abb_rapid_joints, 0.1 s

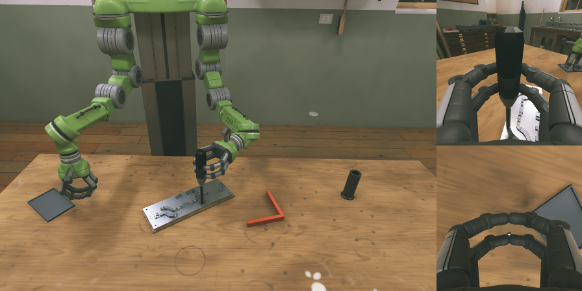R joints 22 -15 84 31 40 -117 105, 503 -360 43, 8 -1 -100, 4 -100 1, 0, tips 18 -6 130, 18 6 130, -18 6 130, -18 -7 130. L joints 9 -21 63 53 102 -76 29, 607 49 175, 57 -82 -11, -82 -57 -1, 26, tips 19 21 146, 18 -22 146, -18 -21 145, -18 21 146. Torso joints 643. Base. Camera 1292 -64 717, -81 20 -55, 23 97 1
T_ROB_R: MoveAbsJ [21.5,-15.1,84.0,30.5,40.1,-116.9,105.2], vmax, fine, tool0;
T_ROB_R: g_MoveTo 0.0;
T_ROB_R: Set_thumb [18.3,-6.5,130.2];
T_ROB_R: Set_index [18.4,5.9,130.2];
T_ROB_R: Set_middle [-18.4,6.3,130.0];
T_ROB_R: Set_ring [-18.4,-7.1,130.0];
T_ROB_L: MoveAbsJ [8.6,-20.7,63.1,52.7,102.4,-76.1,29.2], vmax, fine, tool0;
T_ROB_L: g_MoveTo 26.4;
T_ROB_L: Set_thumb [18.6,20.6,145.8];
T_ROB_L: Set_index [18.4,-21.8,145.7];
T_ROB_L: Set_middle [-18.4,-21.3,145.2];
T_ROB_L: Set_ring [-18.4,21.1,145.7];
Set_torso [642.6];
Set_base [0.0,0.0,0.0];

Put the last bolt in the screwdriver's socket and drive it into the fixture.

T_ROB_R: MoveAbsJ [19.9,-14.7,82.9,31.6,41.8,-118.2,98.7], vmax, fine, tool0;
T_ROB_R: Set_thumb [18.3,-4.5,128.9];
T_ROB_R: Set_index [18.4,2.0,127.9];
T_ROB_R: Set_middle [-18.4,2.6,127.8];
T_ROB_R: Set_ring [-18.4,-3.4,127.7];
T_ROB_L: MoveAbsJ [8.4,-20.6,63.0,51.9,102.3,-75.9,28.6], vmax, fine, tool0;
T_ROB_L: g_MoveTo 11.8;
T_ROB_L: Set_thumb [18.5,-10.2,129.9];
T_ROB_L: Set_index [19.4,20.4,121.7];
T_ROB_L: Set_middle [-17.4,19.6,122.2];
T_ROB_L: Set_ring [-17.4,-21.9,119.7];
